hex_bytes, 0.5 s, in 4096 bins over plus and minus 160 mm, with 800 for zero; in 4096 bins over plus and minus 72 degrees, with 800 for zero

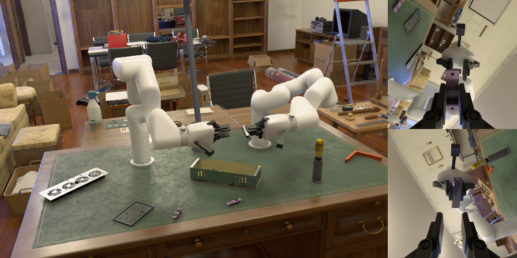R 90 541 1375, 97 0 24, -10 91 41, 26. L 204 552 1398, -97 6 -23, 6 -88 -47, 16. Camera 856, -2 36 93, 100 5 0

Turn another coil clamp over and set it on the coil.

7FF8007FD800801800B607A183C8C37BC7D984FFFF
